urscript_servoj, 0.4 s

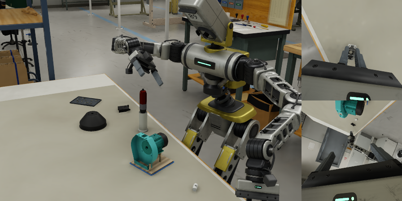R joints 95 55 -79 122 109 -38 -46, 413 -24 297, 26 86 -44, -84 -2 -54, 110. L joints 78 62 -85 58 70 -59 39, 572 575 56, 39 29 -87, 60 -80 0, 19. Torso joints 311. Base. Camera 1278 920 724, -62 -68 -38, -74 67 1
servoj([1.6642, 0.9668, -1.3720, 2.1232, 1.9100, -0.6611, -0.7962]) # right
rq_move(0) # right
servoj([1.3679, 1.0754, -1.4785, 1.0083, 1.2217, -1.0279, 0.6844]) # left
rq_move(210) # left
set_torso([0.311])
set_base([0.000, 0.000, 0.0000])

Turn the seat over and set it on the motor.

servoj([1.6634, 0.9572, -1.3770, 2.1203, 1.8982, -0.6550, -0.7884]) # right
rq_move(8) # right
servoj([1.3685, 1.0927, -1.4669, 1.0471, 1.2384, -1.0439, 0.7050]) # left
rq_move(223) # left
